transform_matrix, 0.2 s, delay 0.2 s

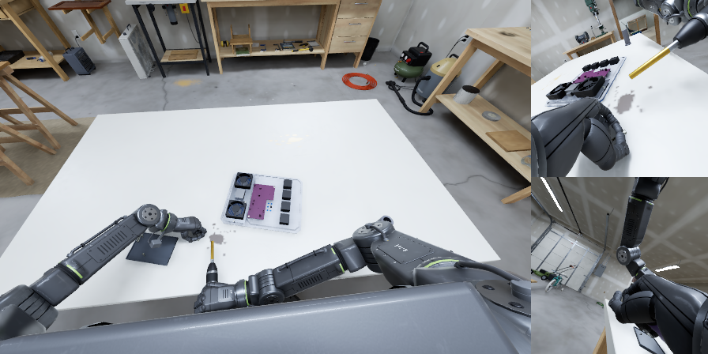R 146 171 843, -21 75 -63, 14 66 74, 0, tips 29 55 84, 17 33 56, 5 30 58, -8 24 57, -18 24 55. L 373 214 757, -30 -13 -95, -38 92 0, 0, tips 15 -34 89, 16 -45 91, 6 -37 53, -8 -36 48, -18 -34 43. Base. Head -6 54. Camera 125 -6 1454, 58 -6 -81, -10 -99 0
right matrix: -0.967 0.144 -0.209 0.146 -0.064 0.658 0.750 0.171 0.245 0.739 -0.628 0.843; gripper: 0.000; thumb: 0.029 0.055 0.084; index: 0.017 0.033 0.056; middle: 0.005 0.030 0.058; ring: -0.008 0.024 0.057; little: -0.018 0.024 0.055
left matrix: -0.875 -0.384 -0.295 0.373 -0.363 0.924 -0.125 0.214 0.321 -0.003 -0.947 0.757; gripper: 0.000; thumb: 0.015 -0.034 0.089; index: 0.016 -0.045 0.091; middle: 0.006 -0.037 0.053; ring: -0.008 -0.036 0.048; little: -0.018 -0.034 0.043
base: 0.000 0.000 0.000
head: -0.104 0.942

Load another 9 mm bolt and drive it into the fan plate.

right matrix: -0.957 -0.165 -0.237 0.140 -0.276 0.768 0.578 0.162 0.086 0.618 -0.781 0.790; thumb: 0.029 0.056 0.084; index: 0.016 0.038 0.047; middle: 0.004 0.038 0.043; ring: -0.009 0.034 0.044; little: -0.019 0.035 0.038
left matrix: -0.875 -0.384 -0.295 0.372 -0.363 0.923 -0.125 0.214 0.321 -0.002 -0.947 0.756; thumb: 0.016 -0.038 0.088; index: 0.017 -0.042 0.089; middle: 0.006 -0.038 0.053
head: -0.104 0.943
